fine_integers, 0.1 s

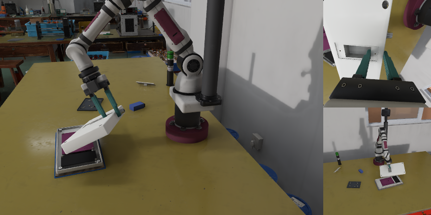R 291 69 899, -38 30 -87, -89 13 43, 35. Camera 314 918 1303, -20 -89 -41, -97 22 0
29134,6871,89901,18575,-22818,-7432,3536

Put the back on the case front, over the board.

32158,4237,87901,20761,-22372,-4548,0
